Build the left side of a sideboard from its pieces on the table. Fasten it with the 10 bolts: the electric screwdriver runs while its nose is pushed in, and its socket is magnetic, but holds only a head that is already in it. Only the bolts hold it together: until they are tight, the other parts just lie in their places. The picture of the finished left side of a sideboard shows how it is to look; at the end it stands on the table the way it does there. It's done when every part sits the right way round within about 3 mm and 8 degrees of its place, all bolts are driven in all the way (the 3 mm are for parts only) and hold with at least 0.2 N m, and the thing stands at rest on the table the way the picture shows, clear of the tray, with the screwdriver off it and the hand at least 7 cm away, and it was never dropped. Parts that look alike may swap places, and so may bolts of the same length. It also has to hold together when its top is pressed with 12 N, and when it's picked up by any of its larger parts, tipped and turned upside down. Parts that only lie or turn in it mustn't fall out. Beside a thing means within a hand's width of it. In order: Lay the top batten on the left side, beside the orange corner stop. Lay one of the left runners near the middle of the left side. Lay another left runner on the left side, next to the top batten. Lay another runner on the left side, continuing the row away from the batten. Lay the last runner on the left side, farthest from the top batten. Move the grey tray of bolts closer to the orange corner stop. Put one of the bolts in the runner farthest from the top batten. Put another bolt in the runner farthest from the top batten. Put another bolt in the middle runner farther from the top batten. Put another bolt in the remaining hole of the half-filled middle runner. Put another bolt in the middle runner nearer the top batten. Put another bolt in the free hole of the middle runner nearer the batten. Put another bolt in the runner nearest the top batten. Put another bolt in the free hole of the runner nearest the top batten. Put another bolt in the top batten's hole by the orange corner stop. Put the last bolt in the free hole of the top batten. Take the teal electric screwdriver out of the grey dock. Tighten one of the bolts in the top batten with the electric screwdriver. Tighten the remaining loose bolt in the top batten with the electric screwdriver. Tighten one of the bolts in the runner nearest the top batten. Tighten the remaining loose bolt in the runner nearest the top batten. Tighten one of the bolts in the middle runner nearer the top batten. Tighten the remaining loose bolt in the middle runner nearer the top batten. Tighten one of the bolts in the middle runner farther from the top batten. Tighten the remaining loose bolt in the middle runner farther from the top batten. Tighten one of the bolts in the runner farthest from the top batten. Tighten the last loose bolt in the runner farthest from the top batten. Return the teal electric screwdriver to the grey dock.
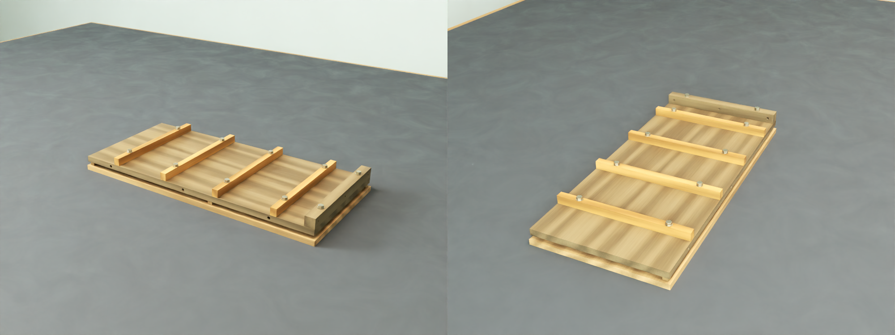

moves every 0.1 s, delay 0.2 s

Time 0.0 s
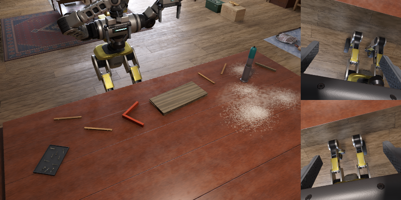C540 R455647548500600501410500455110e391625548 L525639598500600500411500455110e540607665

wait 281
R500499500 L500499500
R500495500 L500495500e500495500
R500488500e500488500 L500489500e500488500
R500482500e500482500 L500482500e500482500
R500478500e500477500 L500478500e500477500
R500474500e500473500 L500473500e501472500
R500470500e500469499 L500470500e501468500
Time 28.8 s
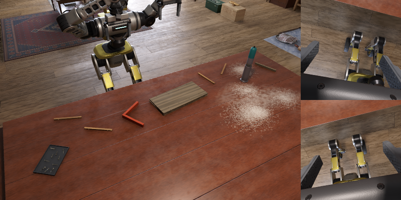C540 R455642548500600501410500456110e391621548 L525635598500600500411500455110e540603665

R500467500e499466498 L500467500e502464500
R500465500e499463496 L500466500e504460501
R500465500e498462494 L500465500e507457501
R500467500e498461491 L500466500e509455502
R500469500e497462488 L499469500e512454503
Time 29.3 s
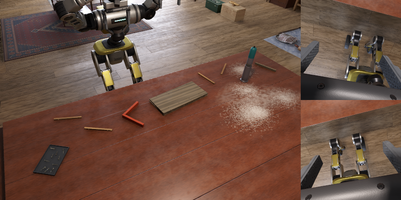C540 R455626548500600501410500455110e392605550 L525618598500600500411500455110e538588665

R500472500e497465486 L500473500e514455503
R501477500e497469484 L500477500e515457504
R501482500e497474483 L500482499e516461504
R500488500e497480483 L500488499e516468504
R500494500e497487485 Le515477503
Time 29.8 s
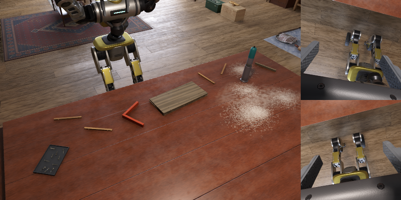C540 R455610549501600501410501455110e392590552 L525602598500600500411500455110e536575664

Re497492488 L500499500e512484503
hold
hold
hold
R500499500
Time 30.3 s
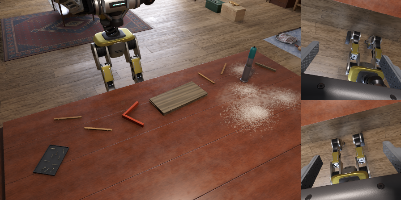C540 R455606549500600500410500455110e391585548 L525599598500600500411500455110e540566665

hold
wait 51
L501500500
L503499501
L507498502499500500500
L512497504498500500500e502500510
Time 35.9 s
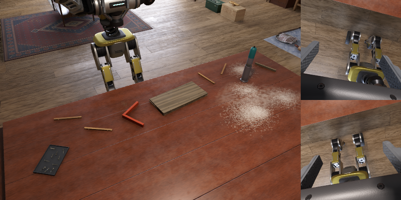C540 R455606549500600501410500455110e391585549 L525599598500600500411500455110e540567665

L517497507497501500500e501500514
L521496509496501499500e500502517
L526495511496501499500e501504519
L530495514495502500500e501505521
L533496517495502500500e501507524
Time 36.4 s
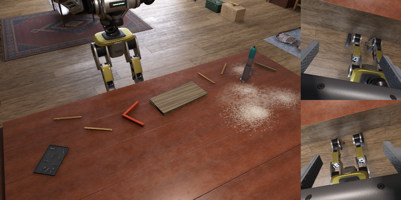C540 R455607549500600501410500456110e391584548 L534597602501600495410498456110e540568673

L536497521494503500500e501510525
L539499524494503500500e502512527
L540502527494504500500e503514528
L540506529494505500500e503517528
L540511531494506500500e503520527
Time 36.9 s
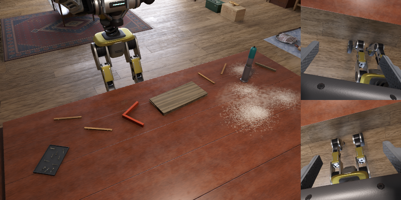C540 R455606548500600501410500456110e391585548 L551595611499599485408494461110e541572684

L540516532494508500500e504523526
L538521532494509501500e505525524
L535526531494510501500e505527521
L532531528494512501500e506529518
L529535524494514501500e507530515
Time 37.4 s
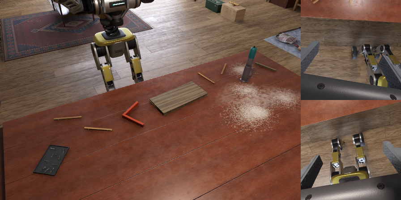C540 R455606549500600501410500455110e391584548 L572602628495596473404488474110e544584698

L526539519495515500500
L521542514495516500500
L517543509495517500500
L514543504495518499500
L511542500496520499500e510524496
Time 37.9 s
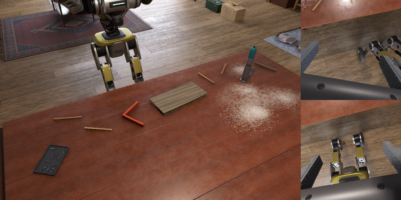C540 R455606549500600501410500455110e391584548 L588624640484592464401485505110e549604705

L508540496496520499500e512526493
L505537493497520498500e511523491
L503534491497520497500e509519490
L501531489497520497500
L501527488497519497500e509514488
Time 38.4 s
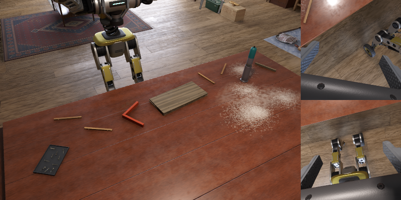C540 R455606549500600500410500455110e391584548 L593644639473589464408488538110e554614703

L500524488498518497500
L500520489498516497500
L499517490499515497500
L499514491499513497500
L500511492499511497500
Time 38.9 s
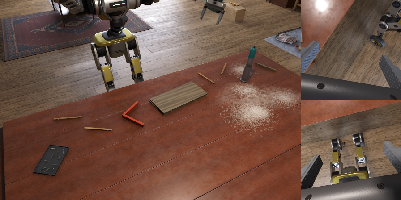C540 R455606548500600501410500456110e391585549 L593658633466589470427495568110e558621696

L500508493499509498500
L500506495499507498500
L500504497499505498500
L500502498500503499500
L500501499
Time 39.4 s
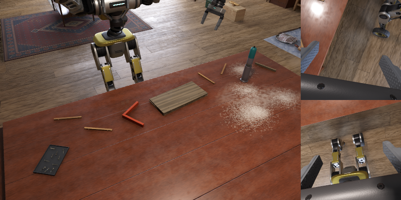C540 R455606549500600501410500455110e391585549 L593664629465590475442500581110e560623692

hold
hold
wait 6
R501501501501501499500
R504501503502501498500
R507502506503502496500
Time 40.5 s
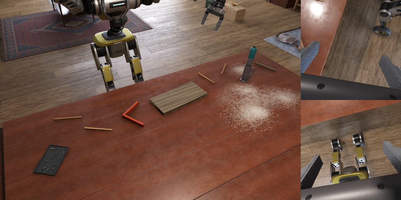C540 R455606549500600501410500456110e391585549 L593665628465591476444500583110e561623691

R509503508505504494500
R511503511508506492500e494502499
R514502514510507491500
R516500517511508490500
R518499520514510489500e493506497
